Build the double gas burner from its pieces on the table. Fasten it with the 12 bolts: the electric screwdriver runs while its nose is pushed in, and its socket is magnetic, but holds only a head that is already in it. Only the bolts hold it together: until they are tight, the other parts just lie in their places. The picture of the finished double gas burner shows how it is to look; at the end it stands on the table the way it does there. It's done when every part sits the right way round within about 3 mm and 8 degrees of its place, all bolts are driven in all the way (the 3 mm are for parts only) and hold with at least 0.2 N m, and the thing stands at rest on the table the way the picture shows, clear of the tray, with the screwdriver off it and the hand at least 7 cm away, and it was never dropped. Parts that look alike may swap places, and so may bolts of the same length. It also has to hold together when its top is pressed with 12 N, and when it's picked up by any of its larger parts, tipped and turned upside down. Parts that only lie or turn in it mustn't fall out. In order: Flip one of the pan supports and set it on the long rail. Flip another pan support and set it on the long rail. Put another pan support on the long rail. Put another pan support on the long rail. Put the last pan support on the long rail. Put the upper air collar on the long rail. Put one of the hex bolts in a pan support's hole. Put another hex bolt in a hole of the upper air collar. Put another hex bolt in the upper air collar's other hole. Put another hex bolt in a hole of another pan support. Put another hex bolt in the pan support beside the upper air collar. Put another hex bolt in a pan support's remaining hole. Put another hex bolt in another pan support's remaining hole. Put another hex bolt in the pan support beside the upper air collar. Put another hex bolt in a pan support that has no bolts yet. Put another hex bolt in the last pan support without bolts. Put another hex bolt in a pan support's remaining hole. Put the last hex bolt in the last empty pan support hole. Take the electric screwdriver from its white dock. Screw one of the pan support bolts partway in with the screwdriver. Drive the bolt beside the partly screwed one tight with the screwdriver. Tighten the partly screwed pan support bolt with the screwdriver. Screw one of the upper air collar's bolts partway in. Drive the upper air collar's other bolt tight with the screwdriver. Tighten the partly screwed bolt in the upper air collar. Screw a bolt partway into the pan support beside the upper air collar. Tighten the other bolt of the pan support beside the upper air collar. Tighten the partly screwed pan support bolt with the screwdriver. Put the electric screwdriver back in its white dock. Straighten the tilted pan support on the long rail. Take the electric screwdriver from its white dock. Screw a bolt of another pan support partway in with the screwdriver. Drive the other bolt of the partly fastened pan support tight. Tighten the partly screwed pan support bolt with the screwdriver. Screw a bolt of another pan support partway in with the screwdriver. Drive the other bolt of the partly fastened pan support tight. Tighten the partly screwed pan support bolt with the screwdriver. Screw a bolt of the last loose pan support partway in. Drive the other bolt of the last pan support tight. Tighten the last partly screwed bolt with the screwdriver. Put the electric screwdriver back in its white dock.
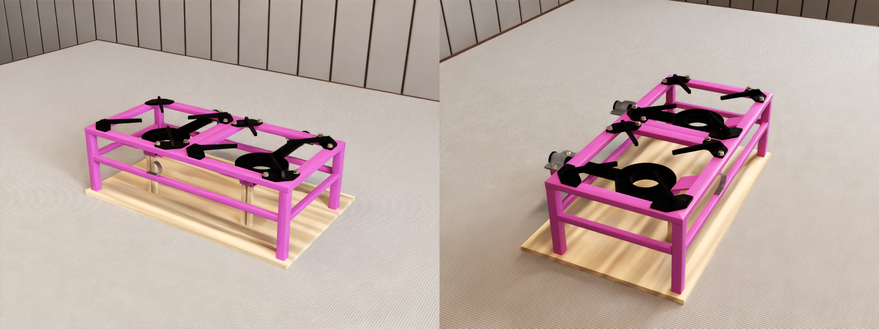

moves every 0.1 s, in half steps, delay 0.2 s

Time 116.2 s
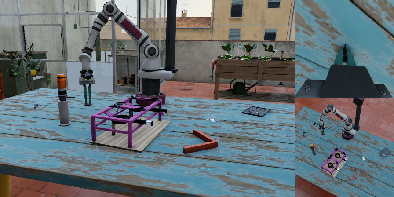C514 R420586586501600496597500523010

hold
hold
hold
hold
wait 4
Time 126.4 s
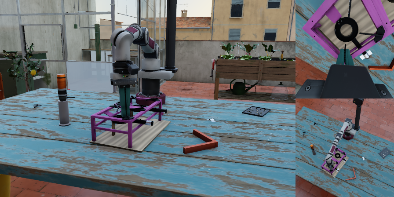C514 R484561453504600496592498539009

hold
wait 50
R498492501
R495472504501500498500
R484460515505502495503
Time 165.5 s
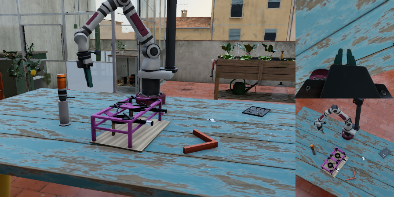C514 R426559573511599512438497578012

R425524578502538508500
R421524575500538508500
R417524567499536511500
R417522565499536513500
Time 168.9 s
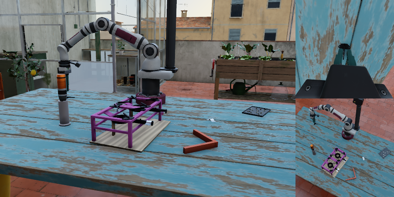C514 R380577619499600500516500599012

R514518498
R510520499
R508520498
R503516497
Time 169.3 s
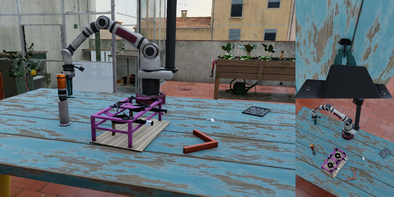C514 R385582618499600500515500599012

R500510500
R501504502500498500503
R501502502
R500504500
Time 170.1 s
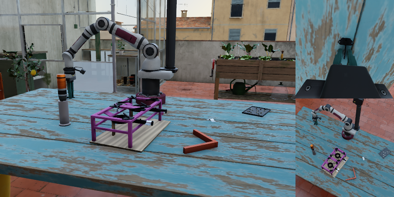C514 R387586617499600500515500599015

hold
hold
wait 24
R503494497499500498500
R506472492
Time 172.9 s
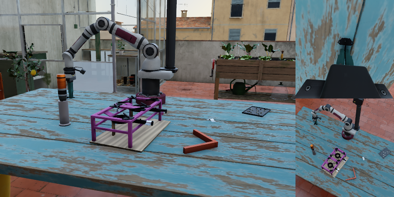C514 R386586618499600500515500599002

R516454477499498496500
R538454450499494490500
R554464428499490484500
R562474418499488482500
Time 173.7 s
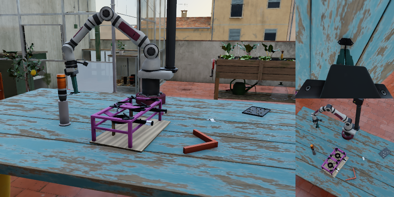C514 R402574596512599502504498600002

R548486405504484491500
R543488402502484493500
R539490404503486495500
R539488404503486497500
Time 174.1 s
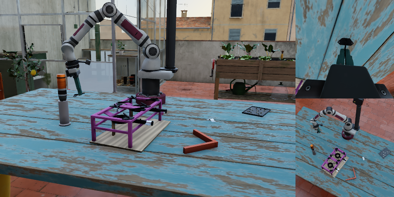C514 R412571578518598507493494600002

R543486404503486497500
R548488407503488495500
R551490408503490495500
R551490408503492495500
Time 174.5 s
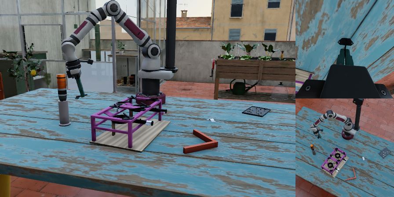C514 R422568554519597513481490598002

R551488408503492495500
R551486410503494497500
R550484413502496499500
R545482410500496500500
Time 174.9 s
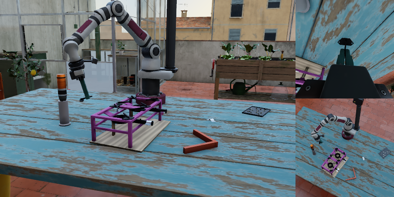C514 R433566535521596518474487596002

R540476407499496502500
R537470404497496505500
R536468402495496505500
R536474402492496509500
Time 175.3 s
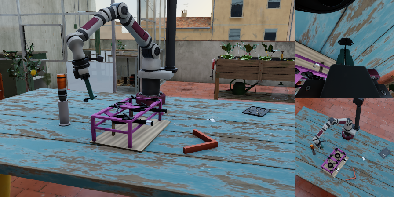C514 R443561515518596520471486595002

R538482400490496509500
R536486394488496510500
R536490394486494510500
R542494399484492511500
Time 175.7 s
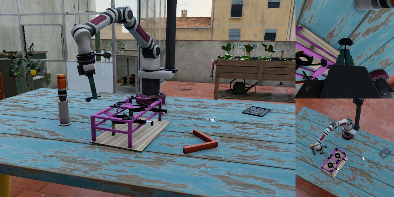C514 R450556496512598517469487594002

R548498405482492509500
R551504410482490509500
R544510423483492507500
R534514444487494506500
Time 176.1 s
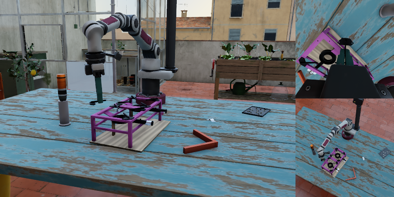C514 R460554472503600507464495593002

R521514465492496502500
R510508483
hold
R499500498498500501500
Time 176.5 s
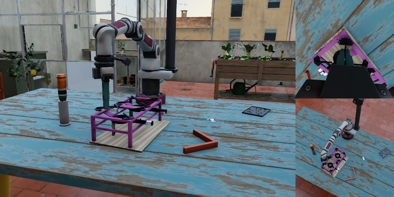C514 R467557462500600500460499592002

hold
hold
hold
hold
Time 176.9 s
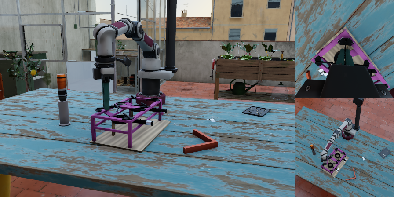C514 R467557462499600499460500592002

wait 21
R499502498
R498508494502500501500
R498512492
R499516496
R500514500
R500506500
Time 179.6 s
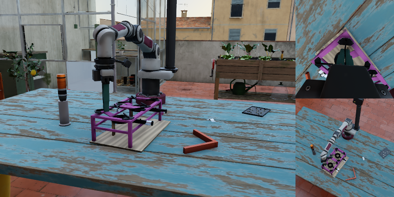C514 R466559461499600501460499592002

R500502500500500500514
R500502500500500500511
hold
hold
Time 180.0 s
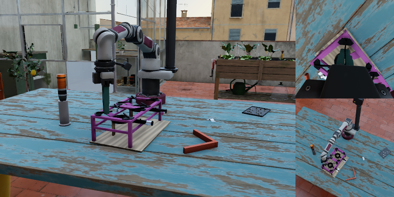C514 R466561461499600501460499592002

hold
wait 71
R500496500
R500476500502500499500
R507458502504496499513
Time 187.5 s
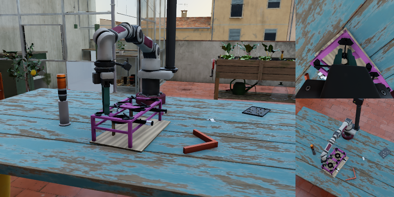C514 R466561461499600501461499592013

R541458511508482500500
R574468520513470501500
R589482527517464501500
R592494532518462499500
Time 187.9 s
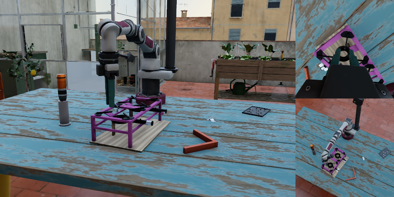C514 R472553462499600505452495588026

R597500533516460498500
R597502533516460498500
R596504537513460496500
R595508539511462495500
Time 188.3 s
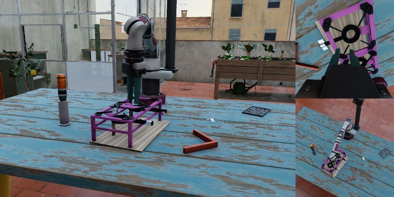C514 R493552468495599515429486569026

R594514538509462493500
R594520538507462494500
R591524541505460495500
R587524544502460493500
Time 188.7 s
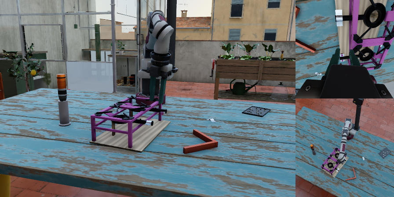C514 R513554476493598521412484544026

R585524549500462492500
R586524552500462492500
R586524554497462490500
R586526554497464488500
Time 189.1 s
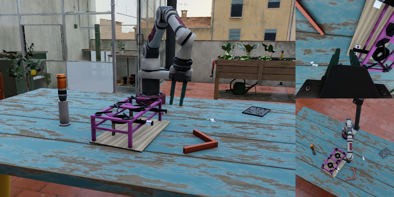C514 R532559486491598519402488516026

R586526552495464489500
R588526552493464490500
R587524550491464490500
R585522549490462488500
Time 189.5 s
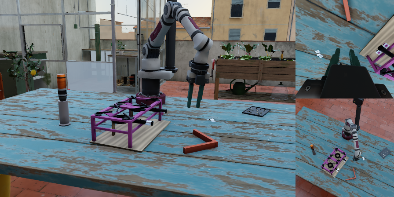C514 R551565498492599512401494488026

R578522546490462488500
R569522545491466490500
R554522535493476491500
R536522523496484493500
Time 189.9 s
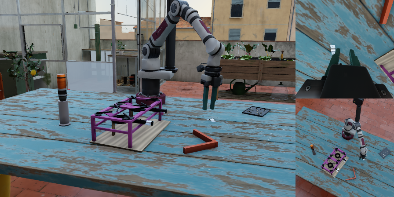C514 R569570508497600503408498461026

R518514512497492497500
hold
R502500499
hold
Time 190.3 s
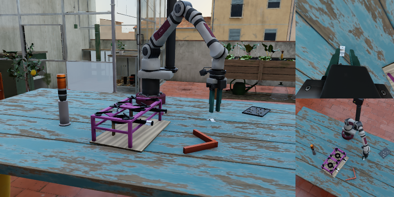C514 R576574513500600499413499452026

R500500500
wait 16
R499506504
R499524517
R496534524
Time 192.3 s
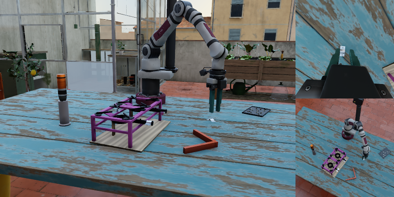C514 R576574513500600499412500452026

R495528520
R496520516
R497518511
R496518507
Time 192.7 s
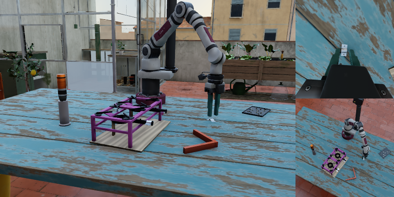C514 R575580517500600499412500452026

R497518505
R501516502
R500510500
R499504498
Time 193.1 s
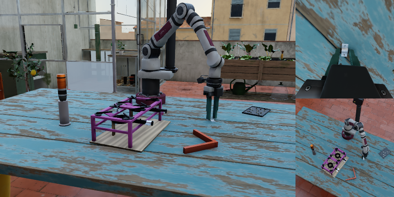C514 R574584518500600499412500452026

hold
hold
R500500500500498500496
hold
hold
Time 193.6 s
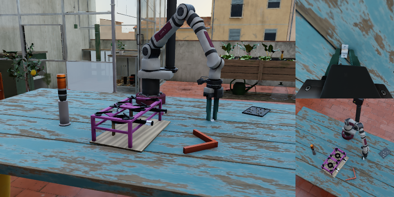C514 R574585518500600500412500452026

hold
R500500500500500500496
hold
R500500500500500500496
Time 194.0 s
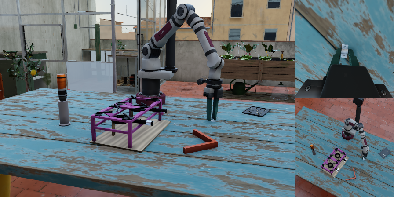C514 R574585518500600500413500451022

hold
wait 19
R500498500
R498480499500502500500
R493460496500504500500
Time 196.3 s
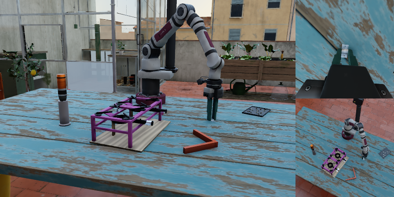C514 R574585518500600500413500451018

R471454485502514501500
R448456471505526503500
R430458466505532503500
R421460462503536503500
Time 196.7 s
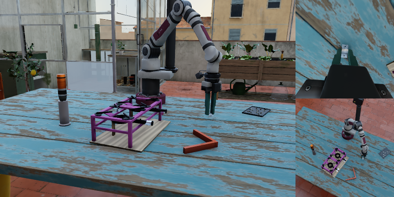C514 R570577516500600500409500458018

R417462464501538504500
R419460465501538504500
R421462462501538504500
R422464460501540504500
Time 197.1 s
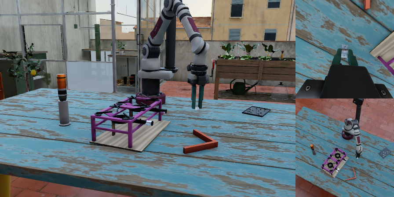C514 R553568508500600503401500484018

R419466463499540502500
R417468465497538503500
R421480464496536501500
R427490463498534501500
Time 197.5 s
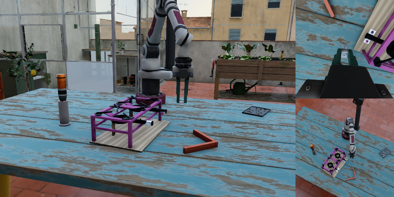C514 R536560500500600503401500513018

R442508471498526501500
R462522482499516502500
R481518491499508502500
hold
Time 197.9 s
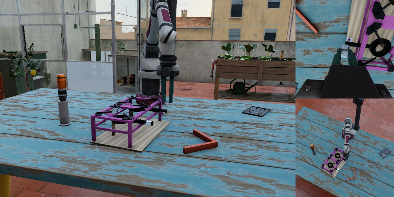C514 R522559493501600501406501535018

hold
hold
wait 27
R495502497
R490506495
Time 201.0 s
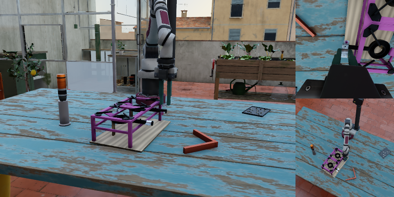C514 R520561493500600501407500537018

R492510494
R497514497498500501500
R500516500
R500512500
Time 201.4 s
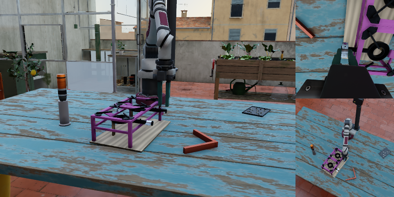C514 R519563492500600501407500537018

R499508498
R500504500500500500514
R500502500500500500506
hold
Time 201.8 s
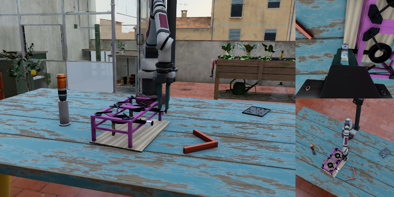C514 R519565492500600500407500537018

hold
hold
hold
hold
hold
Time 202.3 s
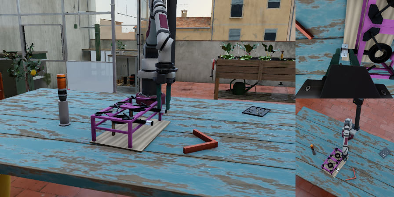C514 R519565492500600500407500537024

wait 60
R502490501
R507468504502498499500
R526460509504494499486
R559474516508488500500
R584496526513482502500
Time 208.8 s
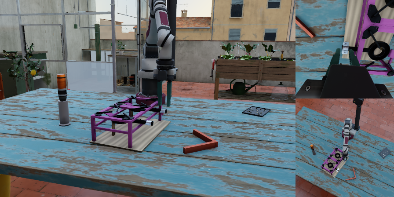C514 R520561492500600501406500535024

R595512535515480502500
R598520538515482502500
R600520538515484502500
R604516537513484502500
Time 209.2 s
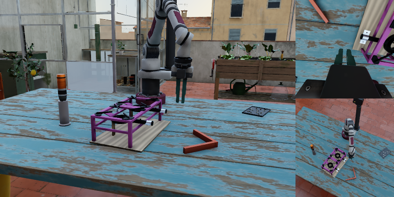C514 R536560497498600509403496524010

R606514534511482501500
R606514534508482500500
R602512537508484500500
R598510538506484498500
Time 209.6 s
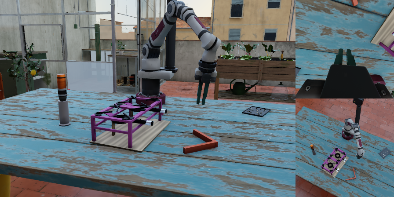C514 R561564506493598519401491509010

R599508534503482497500
R601506533501482498500
R601508533499482498500
R602512535497482497500
